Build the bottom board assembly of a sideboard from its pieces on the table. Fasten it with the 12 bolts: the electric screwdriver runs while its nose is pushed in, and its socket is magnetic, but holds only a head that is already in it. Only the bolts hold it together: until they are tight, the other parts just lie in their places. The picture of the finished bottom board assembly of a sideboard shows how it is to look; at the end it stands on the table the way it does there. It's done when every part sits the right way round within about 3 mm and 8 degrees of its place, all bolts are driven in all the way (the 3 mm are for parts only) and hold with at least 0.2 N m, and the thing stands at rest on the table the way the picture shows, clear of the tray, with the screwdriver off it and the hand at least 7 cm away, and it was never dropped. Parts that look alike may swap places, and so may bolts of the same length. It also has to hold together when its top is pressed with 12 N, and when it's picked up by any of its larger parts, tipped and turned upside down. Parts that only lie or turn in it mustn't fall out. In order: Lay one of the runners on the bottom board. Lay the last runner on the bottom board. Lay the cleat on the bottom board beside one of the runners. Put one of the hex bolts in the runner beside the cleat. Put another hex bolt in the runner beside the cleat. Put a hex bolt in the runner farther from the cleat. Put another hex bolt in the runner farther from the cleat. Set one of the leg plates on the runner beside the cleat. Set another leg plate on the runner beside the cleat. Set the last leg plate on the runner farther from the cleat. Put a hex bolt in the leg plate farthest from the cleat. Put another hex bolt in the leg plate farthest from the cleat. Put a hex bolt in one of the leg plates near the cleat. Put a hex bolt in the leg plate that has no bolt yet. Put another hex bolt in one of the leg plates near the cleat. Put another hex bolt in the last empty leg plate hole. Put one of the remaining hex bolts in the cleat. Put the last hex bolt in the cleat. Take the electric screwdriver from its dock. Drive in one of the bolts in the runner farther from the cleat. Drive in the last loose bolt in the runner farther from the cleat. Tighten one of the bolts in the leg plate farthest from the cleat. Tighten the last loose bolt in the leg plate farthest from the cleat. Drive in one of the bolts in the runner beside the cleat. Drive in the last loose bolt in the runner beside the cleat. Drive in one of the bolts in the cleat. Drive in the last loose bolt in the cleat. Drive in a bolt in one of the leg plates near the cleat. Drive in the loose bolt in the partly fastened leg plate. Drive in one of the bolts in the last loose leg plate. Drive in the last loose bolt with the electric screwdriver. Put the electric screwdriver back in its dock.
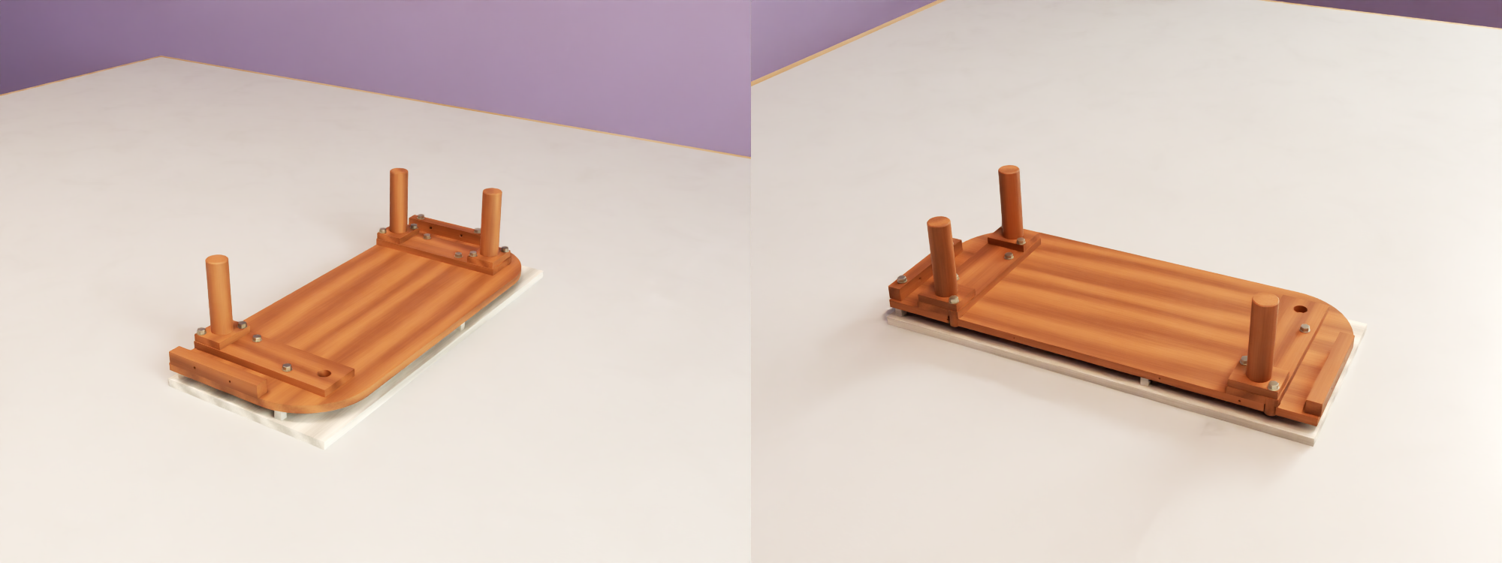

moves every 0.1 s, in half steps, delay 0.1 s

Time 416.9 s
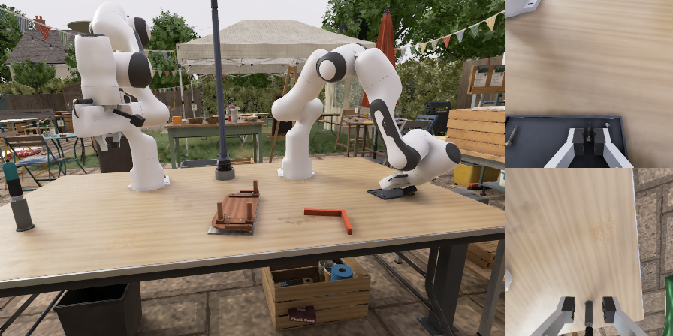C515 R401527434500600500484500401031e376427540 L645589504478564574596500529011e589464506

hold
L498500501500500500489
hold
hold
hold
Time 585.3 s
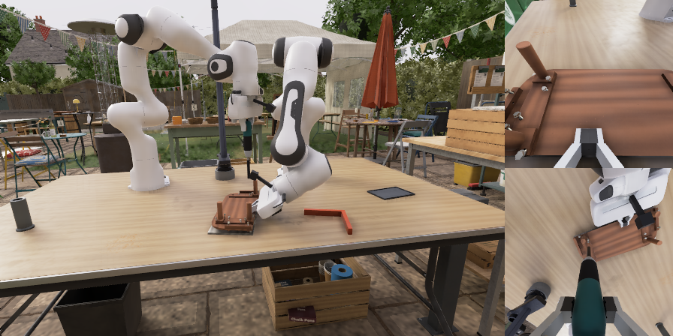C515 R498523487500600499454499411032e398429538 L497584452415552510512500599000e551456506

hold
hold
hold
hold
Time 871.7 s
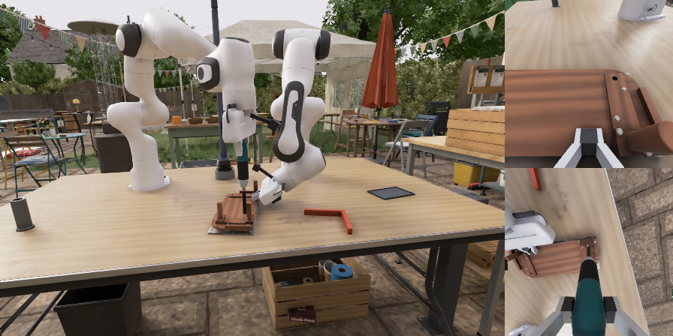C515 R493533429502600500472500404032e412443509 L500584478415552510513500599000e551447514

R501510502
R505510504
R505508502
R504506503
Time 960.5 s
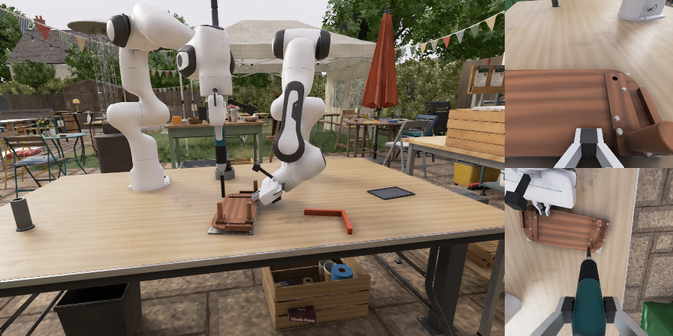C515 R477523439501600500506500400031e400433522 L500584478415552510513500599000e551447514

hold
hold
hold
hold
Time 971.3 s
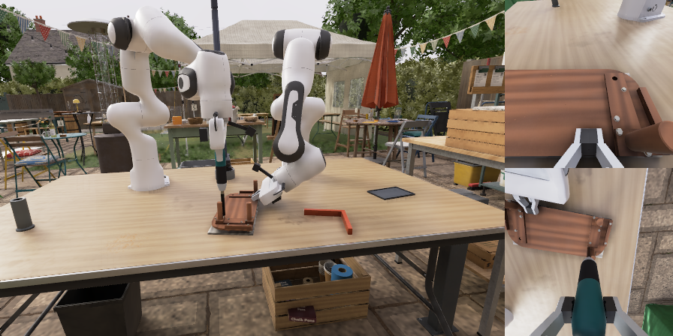C515 R477538438501600500505500400031e403436517 L500584478415552510513500599000e551447514

R500508500
hold
hold
R500508500
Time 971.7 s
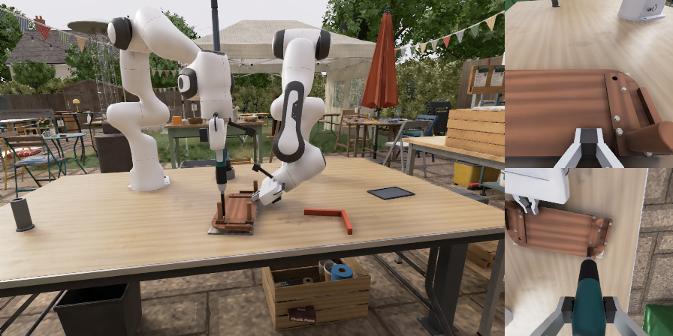C515 R477538438501600500505500400031e403436517 L500584478415552510513500599000e551447514

hold
hold
hold
hold
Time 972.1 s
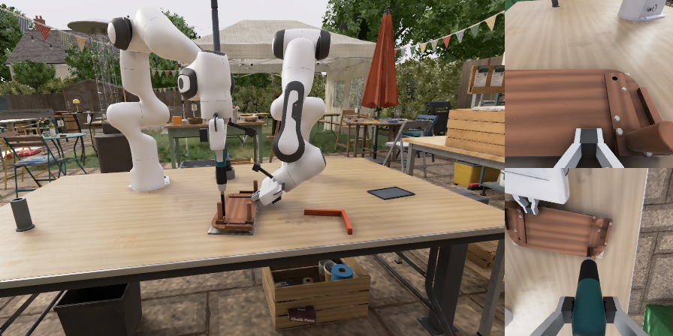C515 R477538438501600500505500400031e403436517 L500584478415552510513500599000e551447514

R500508500
hold
hold
hold
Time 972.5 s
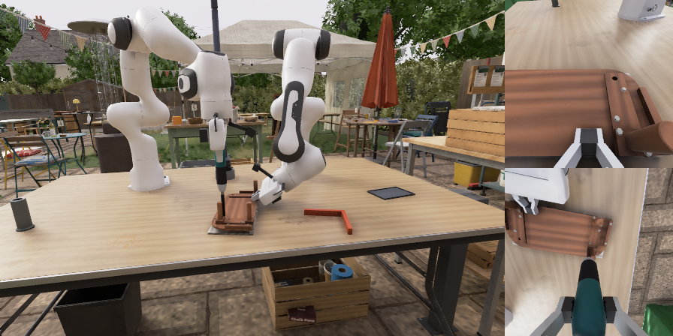C515 R477538438501600500505500400031e403436517 L500584478415552510513500599000e551447514

hold
R500508500
hold
R500508500
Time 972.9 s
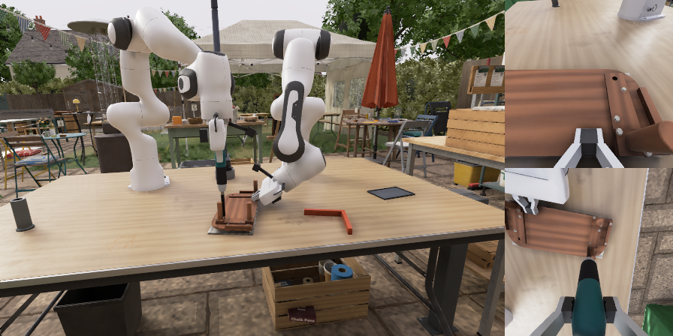C515 R477538438501600500505500400031e403436516 L500584478415552510513500599000e551447514

hold
R500508500
R501508502
hold
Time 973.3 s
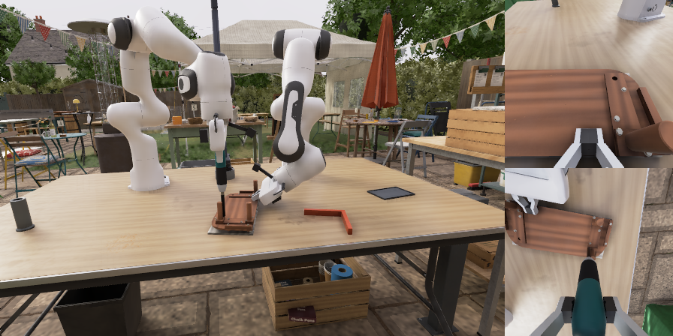C515 R477539438501600500505500400031e403436516 L500584478415552510513500599000e551447514

R501508502
R500508500
hold
R500508500
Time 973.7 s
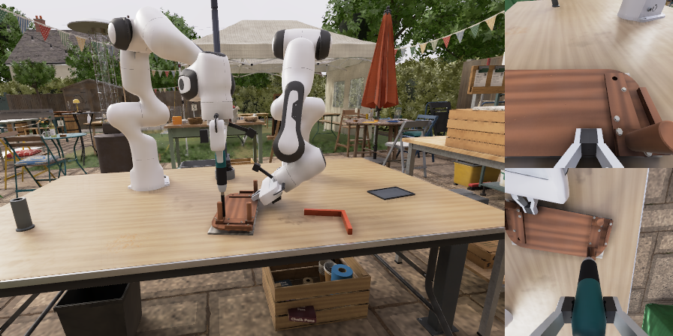C515 R477539438501600500505500400031e403436516 L500584478415552510513500599000e551447514

hold
hold
R500508500
hold
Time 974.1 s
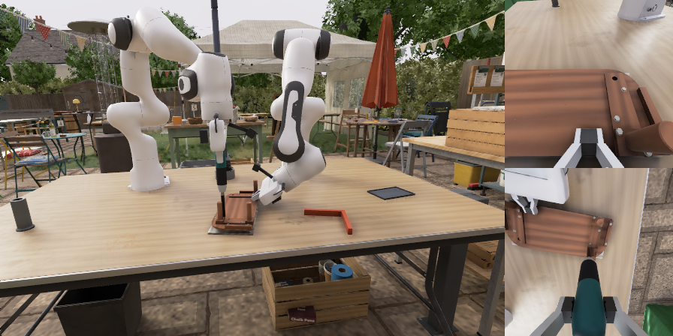C515 R477539438501600500505500400031e403436516 L500584478415552510513500599000e551447514

hold
hold
hold
hold
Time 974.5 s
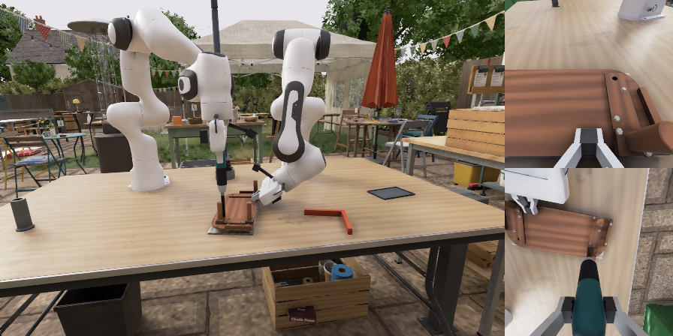C515 R477539438501600500505500400031e403436516 L500584478415552510513500599000e551447514

hold
hold
hold
R500508500
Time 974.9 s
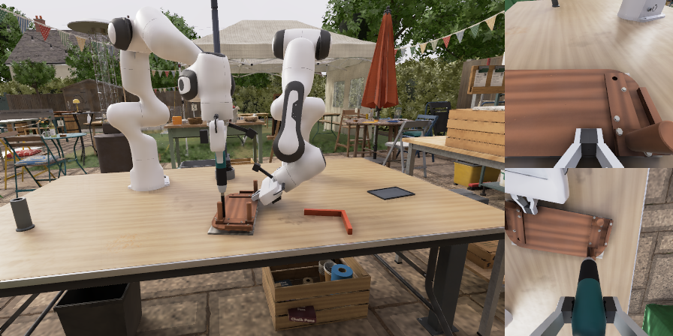C515 R477539438501600500505500400031e403436516 L500584478415552510513500599000e551447514

hold
hold
hold
hold
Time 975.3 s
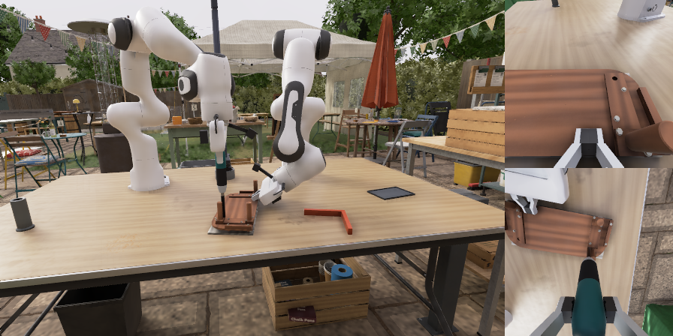C515 R477539438501600500505500400031e403436516 L500584478415552510513500599000e551447514

R500508500
hold
hold
hold
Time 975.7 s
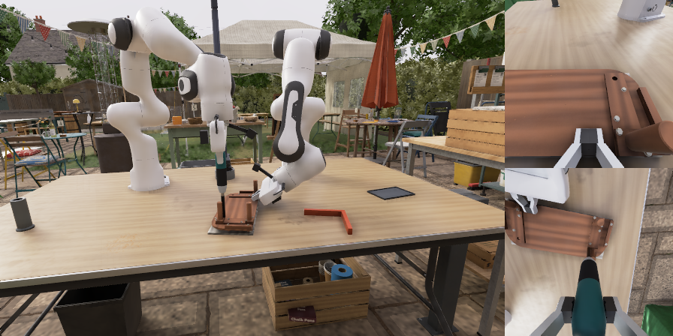C515 R477539438501600500506500400031e404436516 L500584478415552510513500599000e551447514

hold
hold
hold
hold
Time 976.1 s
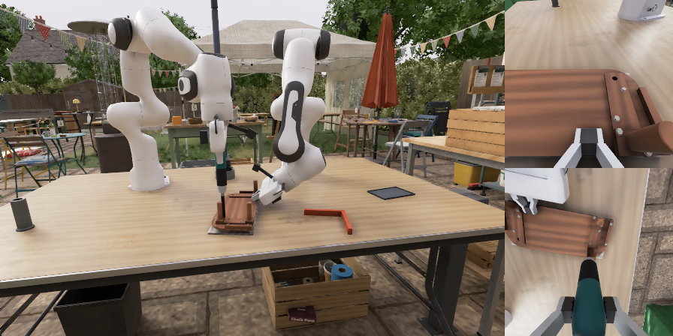C515 R477539438501600500505500400031e403436516 L500584478415552510513500599000e551447514

hold
hold
hold
hold
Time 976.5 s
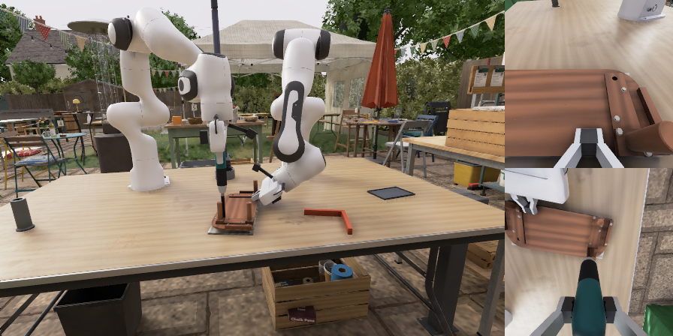C515 R477539438501600500505500400031e403436516 L500584478415552510513500599000e551447514

hold
hold
hold
hold
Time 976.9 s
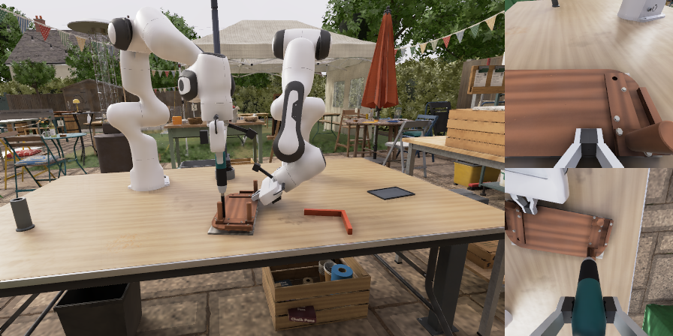C515 R477539438501600500505500400031e403436516 L500584478415552510513500599000e551447514

hold
hold
hold
hold
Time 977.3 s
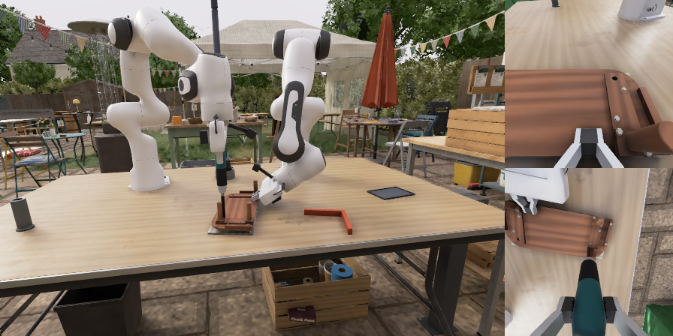C515 R477539438501600500505500400031e403436516 L500584478415552510513500599000e551447514

hold
hold
hold
hold
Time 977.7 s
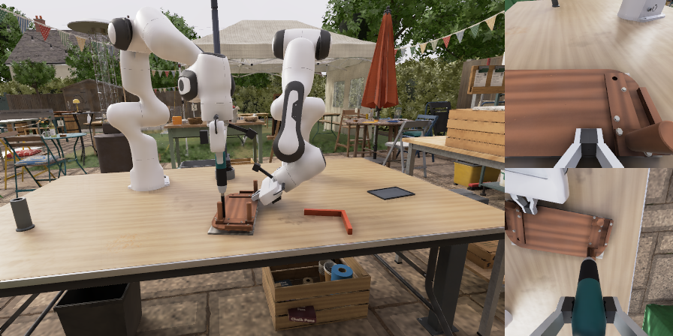C515 R477539438501600500505500400031e403436516 L500584478415552510513500599000e551447514

hold
hold
hold
hold
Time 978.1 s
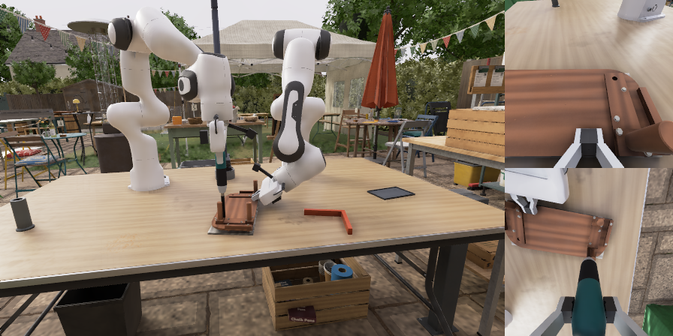C515 R477539438501600500505500400031e403436516 L500584478415552510513500599000e551447514

hold
hold
hold
hold
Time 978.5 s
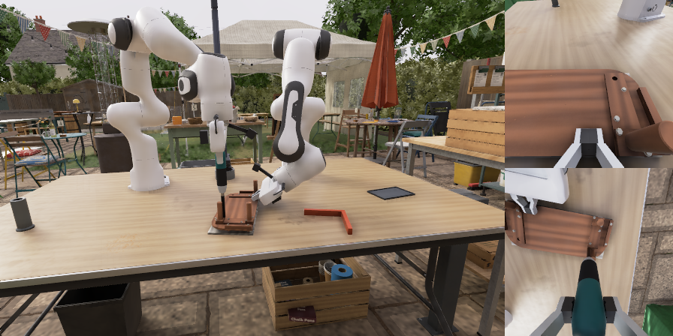C515 R477539438501600500505500400031e403436516 L500584478415552510513500599000e551447514

hold
hold
hold
hold
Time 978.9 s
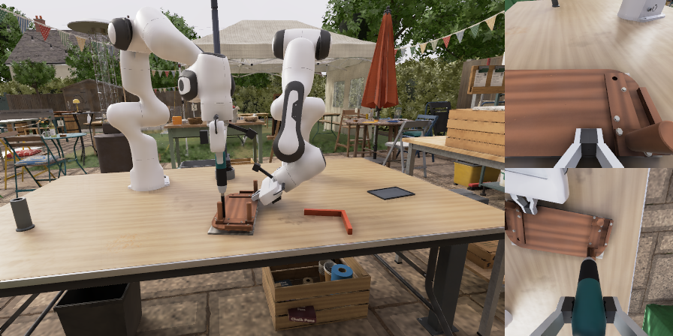C515 R477539438501600500505500400031e403436516 L500584478415552510513500599000e551447514

hold
hold
hold
hold
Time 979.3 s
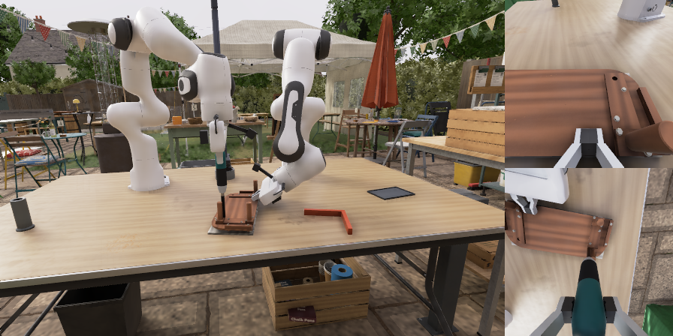C515 R477539438501600500505500400031e403436516 L500584478415552510513500599000e551447514

hold
hold
hold
hold
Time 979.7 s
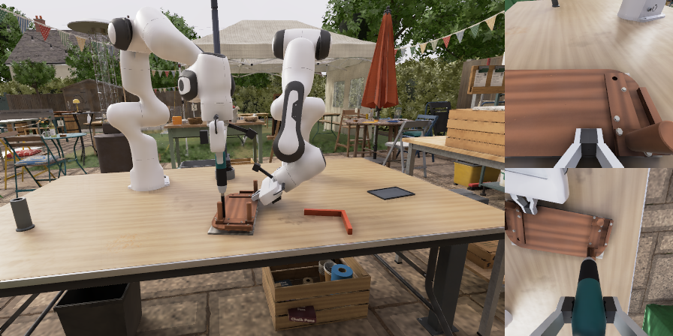C515 R477539438501600500505500400031e403436516 L500584478415552510513500599000e551447514

hold
hold
hold
hold
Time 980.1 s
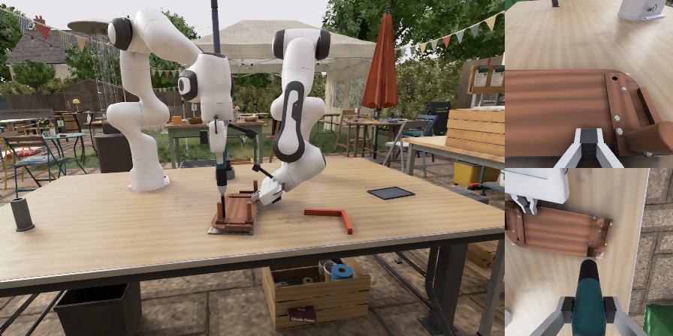C515 R477539438501600500505500400031e403436516 L500584478415552510513500599000e551447514

hold
hold
hold
hold
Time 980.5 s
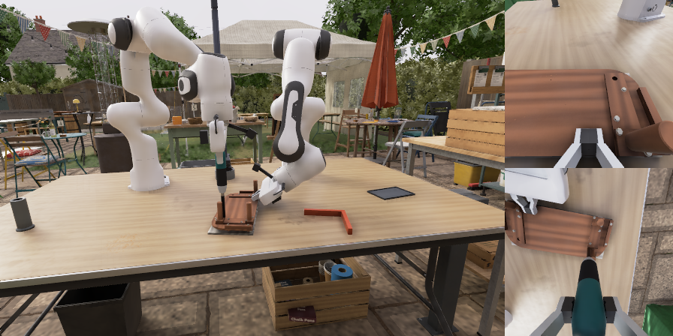C515 R477539438501600500505500400031e403436516 L500584478415552510513500599000e551447514

hold
hold
R498504501
R498502501
